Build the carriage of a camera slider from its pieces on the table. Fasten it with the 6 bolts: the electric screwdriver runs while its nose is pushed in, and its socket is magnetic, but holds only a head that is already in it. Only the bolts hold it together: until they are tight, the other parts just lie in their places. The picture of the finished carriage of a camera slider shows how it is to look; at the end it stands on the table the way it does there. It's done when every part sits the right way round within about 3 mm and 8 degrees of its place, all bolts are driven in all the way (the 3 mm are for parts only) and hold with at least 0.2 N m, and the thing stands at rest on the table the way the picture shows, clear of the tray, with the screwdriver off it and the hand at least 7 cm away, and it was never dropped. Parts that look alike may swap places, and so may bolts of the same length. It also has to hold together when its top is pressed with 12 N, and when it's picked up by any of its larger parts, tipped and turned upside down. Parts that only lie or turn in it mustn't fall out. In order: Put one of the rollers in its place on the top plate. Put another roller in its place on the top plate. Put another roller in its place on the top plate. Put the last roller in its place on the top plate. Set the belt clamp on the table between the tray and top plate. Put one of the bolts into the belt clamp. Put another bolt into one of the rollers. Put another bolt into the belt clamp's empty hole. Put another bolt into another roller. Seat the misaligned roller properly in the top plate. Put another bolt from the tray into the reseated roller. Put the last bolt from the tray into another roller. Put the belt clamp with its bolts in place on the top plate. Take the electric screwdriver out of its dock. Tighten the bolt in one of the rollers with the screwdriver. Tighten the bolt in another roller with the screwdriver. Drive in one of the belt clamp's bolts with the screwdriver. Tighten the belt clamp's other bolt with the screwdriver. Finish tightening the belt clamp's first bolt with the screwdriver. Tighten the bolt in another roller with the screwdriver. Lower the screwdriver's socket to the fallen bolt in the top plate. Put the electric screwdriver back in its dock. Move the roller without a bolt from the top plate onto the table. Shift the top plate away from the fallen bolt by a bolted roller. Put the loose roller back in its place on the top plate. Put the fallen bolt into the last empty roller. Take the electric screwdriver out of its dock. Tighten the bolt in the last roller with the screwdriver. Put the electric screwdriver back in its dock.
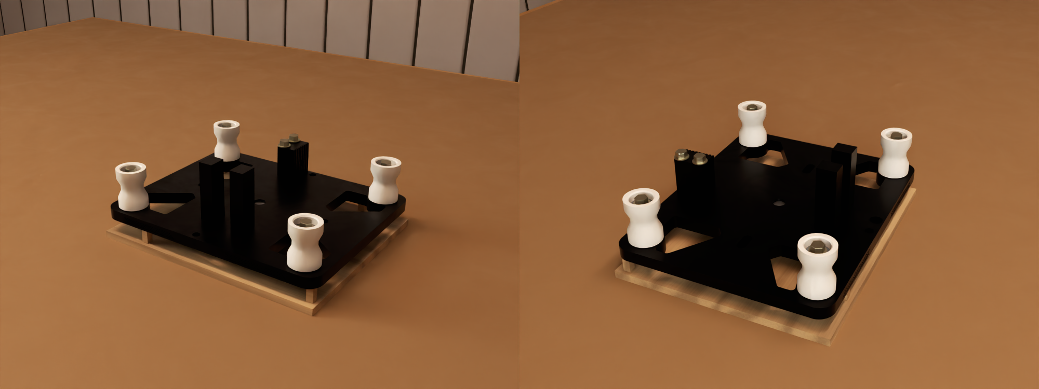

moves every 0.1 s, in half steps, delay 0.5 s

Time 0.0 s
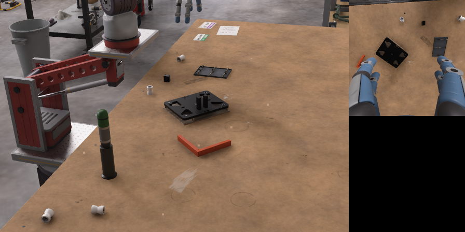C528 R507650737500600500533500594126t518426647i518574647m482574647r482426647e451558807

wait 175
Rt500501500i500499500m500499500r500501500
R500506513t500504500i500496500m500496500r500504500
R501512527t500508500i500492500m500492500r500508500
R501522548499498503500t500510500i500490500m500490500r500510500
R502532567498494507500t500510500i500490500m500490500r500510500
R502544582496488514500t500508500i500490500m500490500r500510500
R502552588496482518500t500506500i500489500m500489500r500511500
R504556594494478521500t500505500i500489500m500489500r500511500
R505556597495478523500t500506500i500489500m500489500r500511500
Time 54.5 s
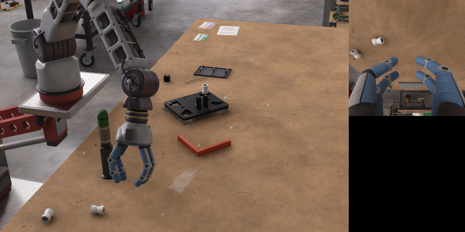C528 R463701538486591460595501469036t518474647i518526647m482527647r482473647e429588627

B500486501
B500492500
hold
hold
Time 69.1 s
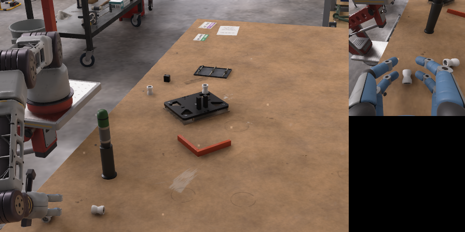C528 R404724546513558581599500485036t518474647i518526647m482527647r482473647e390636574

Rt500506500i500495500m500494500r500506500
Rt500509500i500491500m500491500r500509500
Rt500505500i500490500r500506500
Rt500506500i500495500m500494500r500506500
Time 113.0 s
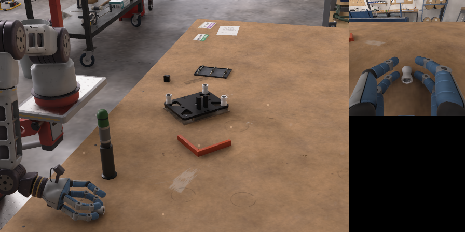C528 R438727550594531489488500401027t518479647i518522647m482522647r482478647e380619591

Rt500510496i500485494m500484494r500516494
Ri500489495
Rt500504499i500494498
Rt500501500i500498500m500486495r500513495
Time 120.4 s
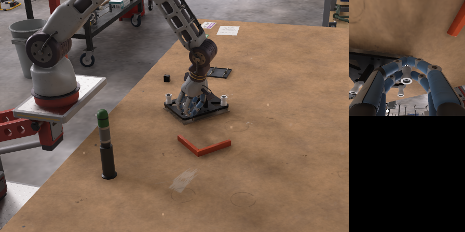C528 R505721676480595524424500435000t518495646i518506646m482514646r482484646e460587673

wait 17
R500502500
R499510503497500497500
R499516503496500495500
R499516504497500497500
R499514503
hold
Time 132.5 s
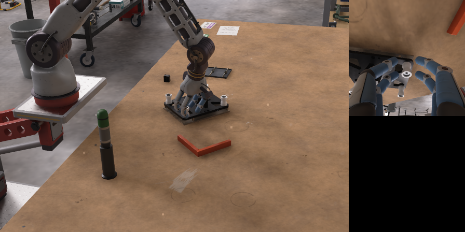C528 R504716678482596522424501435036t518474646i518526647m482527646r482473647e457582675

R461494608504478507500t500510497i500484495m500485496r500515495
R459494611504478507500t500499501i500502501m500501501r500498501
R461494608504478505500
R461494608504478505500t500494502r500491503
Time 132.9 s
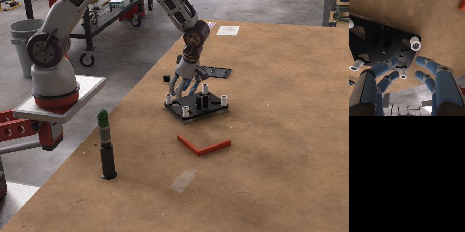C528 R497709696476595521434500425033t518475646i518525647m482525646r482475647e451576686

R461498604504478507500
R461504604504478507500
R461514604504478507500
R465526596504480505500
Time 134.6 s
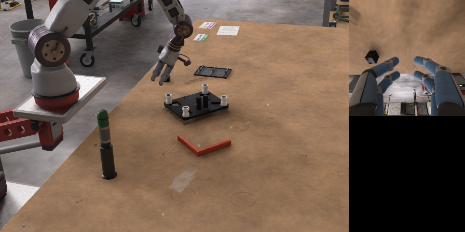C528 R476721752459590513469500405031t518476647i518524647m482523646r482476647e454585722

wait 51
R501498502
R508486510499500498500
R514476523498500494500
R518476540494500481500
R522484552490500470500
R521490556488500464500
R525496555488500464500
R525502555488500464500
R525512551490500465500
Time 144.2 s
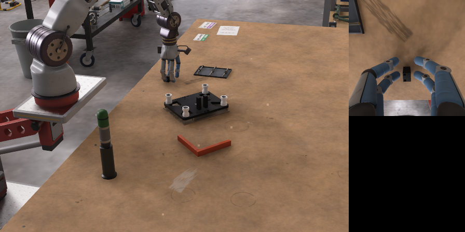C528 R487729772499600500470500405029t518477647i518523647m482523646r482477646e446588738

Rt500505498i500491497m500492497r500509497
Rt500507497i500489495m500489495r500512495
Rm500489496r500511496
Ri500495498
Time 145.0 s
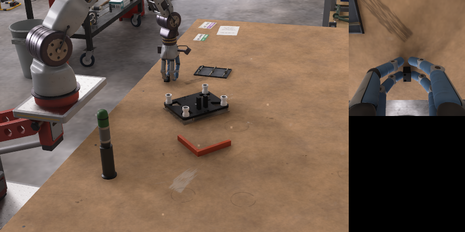C528 R487729772499600500470500405001t518490644i518507643m482515646r482485646e446588738

hold
Rm500497500
Rm500497499r500503499
hold
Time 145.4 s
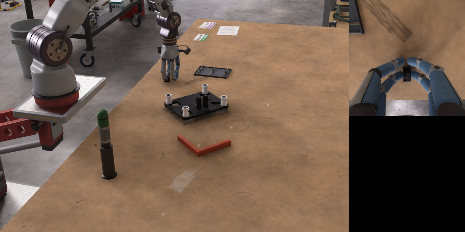C528 R487729772499600500470500405009t518487646i518512646m482516647r482484647e446588738

Rm500497499r500504499
Rm500497499
hold
Rm500496499r500504499
Rm500496498
Rr500505498
hold
R500496500
R504482501m500495498r500505498
R514466497500496500500
R537462492499488498500
R557466487500478500500
R563478485500468500500m500494499
R561486488500464500500r500506498
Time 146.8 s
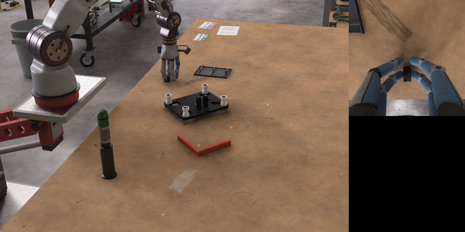C528 R487727772499600500470500405012t518486647i518514646m482516647r482485647e445587738

R561492486500462500500
R563494485500462500500m500494498
R561498486499462498500
R561500488499462498500m500493498
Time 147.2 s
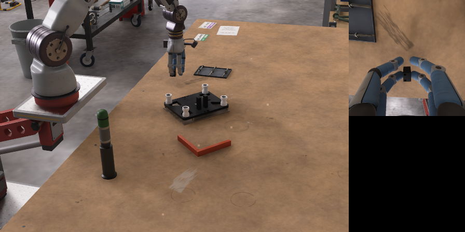C528 R497721770500600500484500401012t518486647i518514646m482515647r482485647e447586734

R561498488500462500500
R561498488502462499500m500493497r500507498
R563498487502462499500
R564500485499462498500
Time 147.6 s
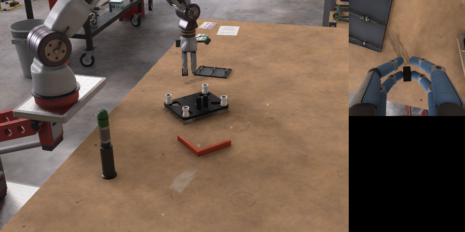C528 R510719767500600499511499401012t518486647i518514646m482515647r482485647e453590732

R564500485499462498500
R560498484500462500500
R558496485500462500500
R558496489499462498500r500508497
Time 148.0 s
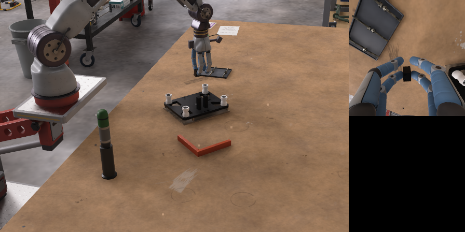C528 R523719765500600500538500408012t518486647i518514646m482515647r482485647e459595730

R559498488501464497500
R561504486502464499500
R562508483500464500500r500508497
R561514481500468500500m500493497
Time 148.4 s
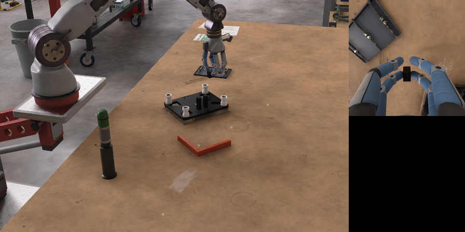C528 R536719761500600500562500421012t518486647i518514646m482515647r482485647e465602728

R554520484499478498500
R544528487m500492497r500508497
R524528496
R511526501500500500500r500509497
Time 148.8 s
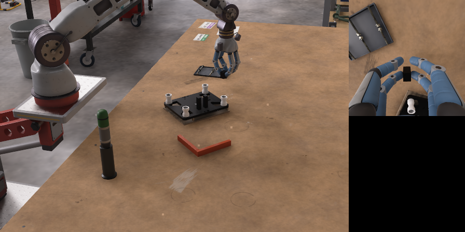C528 R548719759501600500580500440012t518486647i518514646m482515647r482485647e472610726

R501514502m500492498
hold
hold
Rm500491497
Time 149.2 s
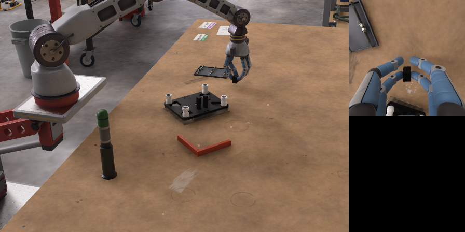C528 R557724756501600500586499448012t518486647i518514646m482515646r482485647e477620725

hold
hold
hold
Rm500490497
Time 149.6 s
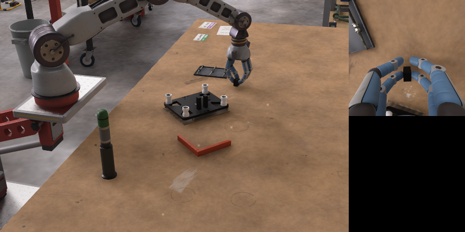C528 R557726756501600500586499448012t518486647i518514646m482515647r482486647e477622725

hold
hold
Rm500490496
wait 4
Rr500510497
hold
hold
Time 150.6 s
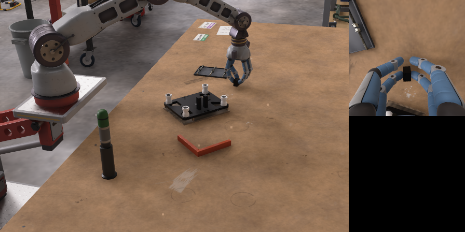C528 R557726756501600500586499448012t518486647i518514646m482514647r482485647e477621725

hold
Rr500510496
R500502500
R500508500499500498500
R500514500499500496500r500510496
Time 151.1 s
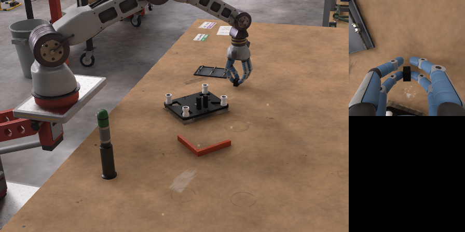C528 R557726756501600500586499448012t518486647i518514646m482514647r482485647e477621725

R500514500499500496500m500490496
R499510498r500511496
hold
hold
hold
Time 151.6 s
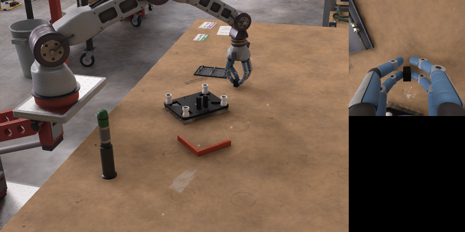C528 R557728756502600499586498448012t518486647i518514646m482515647r482485647e477622725

hold
hold
hold
Rr500511496
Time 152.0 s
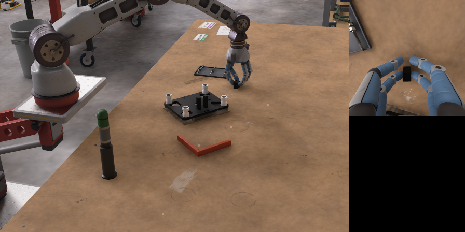C528 R557729756503600499586497448012t518486647i518514646m482515647r482486647e477622725

hold
hold
Rm500489495
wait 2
Rr500511495
Rm500489496
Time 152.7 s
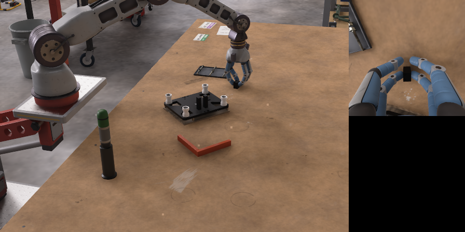C528 R557729756503600499586497448012t518486647i518514646m482515647r482486647e477622725

hold
hold
Rr500511496
hold
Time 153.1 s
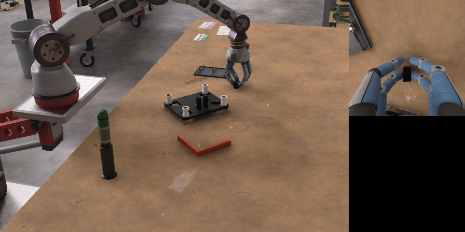C528 R557729756503600499586497448012t518486647i518514646m482515646r482485647e477622725

hold
R500502500
hold
R500504500
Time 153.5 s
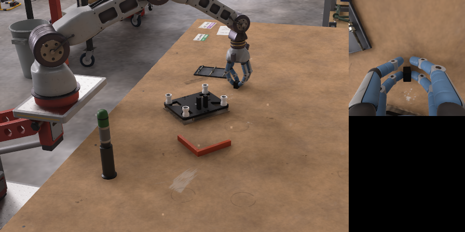C528 R557729756503600499586497448012t518486647i518514646m482515646r482486646e477622725

Rr500511497
Rm500488497
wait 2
Rm500488496
hold
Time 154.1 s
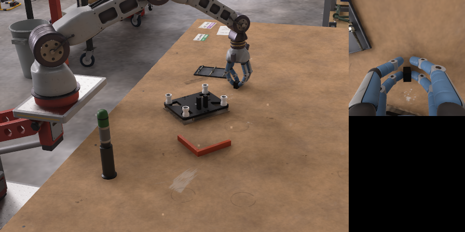C528 R557729756503600499586497448012t518486647i518514646m482515647r482486646e478622726

hold
Rm500488495
hold
hold
hold
hold
hold
Rm500488495
hold
hold
hold
hold
hold
hold
hold
hold
hold
hold
hold
hold
hold
hold
Rm500487495
hold
hold
hold
Rr500512496
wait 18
Rm500487494
Rt500498500i500502500m500489495r500510496
Rt500495500i500505500m500493495r500506497
Rt500491500i500509500m500497496r500501497
Rt500492500i500509501m500500497r500498498
Ri500506500m500502498r500497498
Rm500503499r500497499
Rm500504500r500496500
Rm500506503r500495502
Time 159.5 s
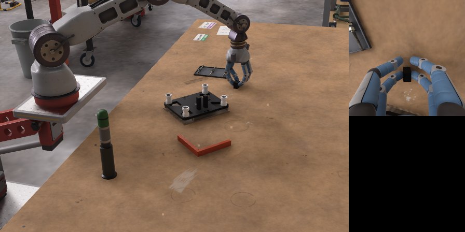C528 R557729756503600499586497448017t518483647i518516646m482515645r482485646e478622726

R501496502m500506503r500495502
R503488501r500496502
R503476501
R502468499
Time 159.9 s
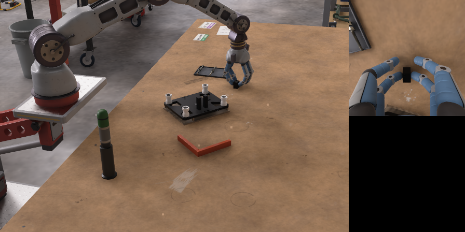C528 R557729756503600499586497448031t518476647i518524647m482517643r482482644e478622726

R499466498
R499478498
hold
R500500500
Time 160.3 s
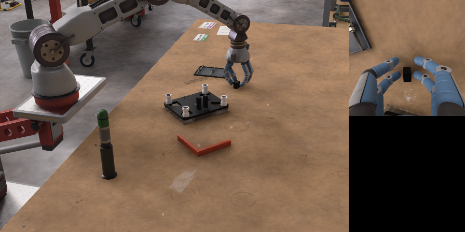C528 R558728756503600499586497448031t518476647i518524646m482523646r482477646e477621725

hold
hold
hold
hold
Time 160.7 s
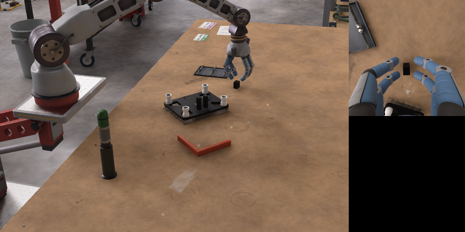C528 R558722756503600499586497448031t518476647i518524646m482523646r482476646e476618725

Rm500501501
Rt500494502i500506502m500507503r500494502
Rt500478504i500522504m500522504r500478504
Rt500461503i500536503m500536503r500464503
Rt500458498i500539499m500540498r500461499
Rt500473496i500532496m500532496r500468496
Rt500484496
Rt500493498
hold
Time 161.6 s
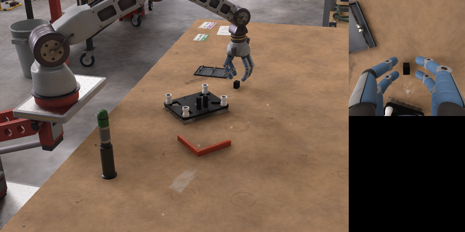C528 R558722756503600499586497448056t518463650i518535650m482535650r482465650e476618725

hold
Rt500501500
hold
hold
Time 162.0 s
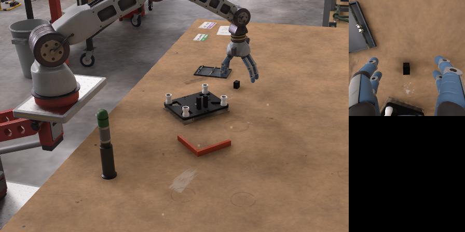C528 R558722756503600499586497448126t518427647i518572647m482572647r482428647e476618725

hold
hold
hold
hold
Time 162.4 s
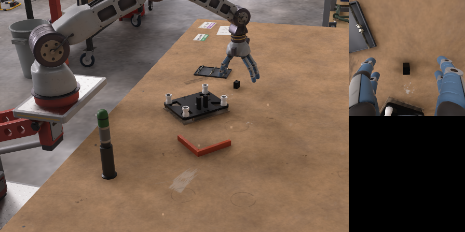C528 R558722756503600499586497448126t518426647i518574647m482574647r482426647e476618725

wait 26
R500498500t500502500i500498500m500498500r500502500
R498492501t500506500i500494500m500495500r500506500
R499486503t500509500i500491500m500491500r500509500
R497482503t500511500i500490500m500490500r500510500
R495480504t500510500i500490500m500489500r500510500
R491478510499498503500t500507500i500489500m500490500r500511500
R486480515499496504500t500505500i500489500m500490500r500511500
R480484522499496504500t500505500i500489500m500490500r500511500
R475486525498496507500t500506500i500489500m500490500r500511500
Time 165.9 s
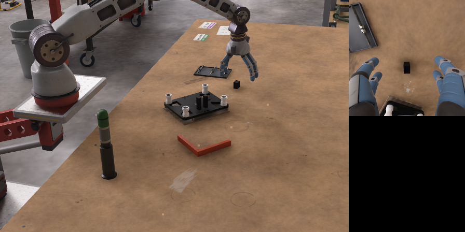C528 R557720756503600499586497448113t518435647i518565647m482565647r482435647e476617725

R475488532499494509500t500507499i500489495m500490497r500511495
R474490534499494509500t500508500i500489492m500489493r500511492
R471494533499494509500t500508499i500489487m500489489r500511487
R470498531499492511500t500509496i500490487m500490486r500510487
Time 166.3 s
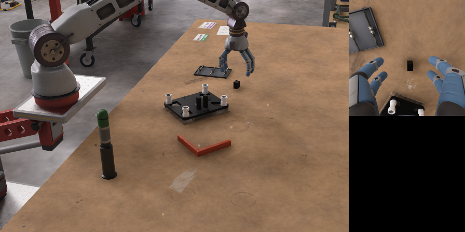C528 R554716759501600499587498450092t518444647i518552647m482553647r482448647e474614726

R468500532499492511500t500509492i500490491m500490489r500510491
R469500534499494509500t500509490i500490496m500490494r500510496
R467502534499494509500t500509488i500490499m500490498r500510499
R469502534499494511500t500509491i500489500m500489500r500511500
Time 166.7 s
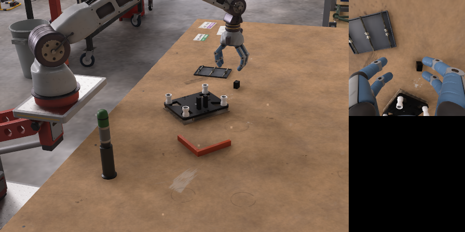C528 R549714766495600497589503454068t518453647i518537639m482539641r482463639e472615730

R471502533499494511500t500509495i500489500m500488500r500511500
R474502530499494509500t500507498i500495500m500495500r500505500
R474502528498494507500t500506500i500496500m500495500r500504500
R472502524500496506500t500505500i500498500m500497500r500502500
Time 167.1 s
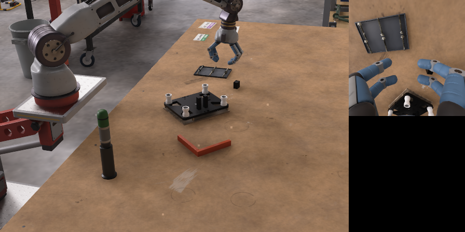C528 R542714773489599496590509458044t518465636i518525631m482527631r482475631e471616734

R476508523499496504500t500507500
R482512521t500506500
R488520515t500506500
R495518504t500501500i500499500m500499500r500501500
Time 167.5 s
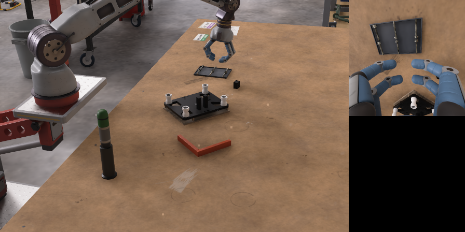C528 R536714779483598495591514462026t518475631i518516631m482517631r482484631e470618738

R498514501t500503498i500494497m500494497r500506497
Rt500506496i500489494m500489494r500511494
Rt500502500i500501500m500502500r500499500
Rt500501501m500505502
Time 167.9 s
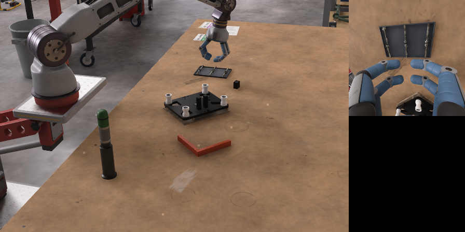C528 R532717783481598494592516464017t518482631i518515631m482515631r482485631e469619740

hold
Rm500503502
hold
hold
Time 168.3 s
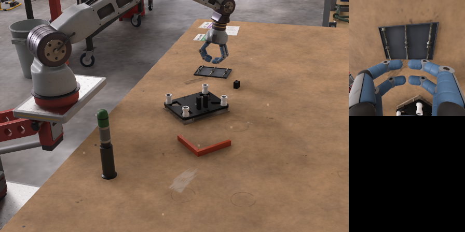C528 R532718783481598494592516464005t518487628i518508627m482508627r482492627e469620741

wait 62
R498496507
R495492516
R491494535504500499500
R484504554509500497500
R479514570513500496500
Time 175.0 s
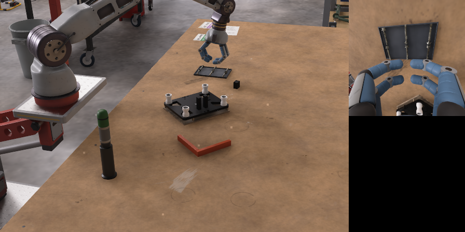C528 R532718783481598494592516464012t518486630i518514630m482515631r482486630e469620741

R478518579517502494500
R478522577519502494500
R478528566517500494500
R482534548513500496500
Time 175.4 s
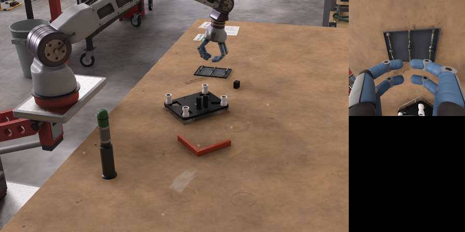C528 R530718790482598497592516464012t518486630i518514630m482515631r482486630e468620743

R488538534509500497500
R493534517508502497500
R497530505
R499518498
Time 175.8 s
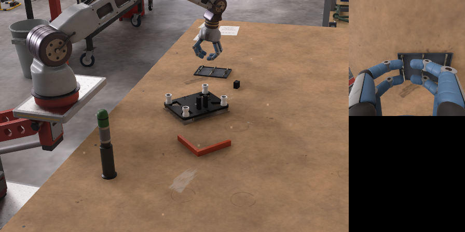C528 R525722805486599508592516465012t518486630i518514630m482515631r482486630e465622748

hold
hold
R500500500
hold
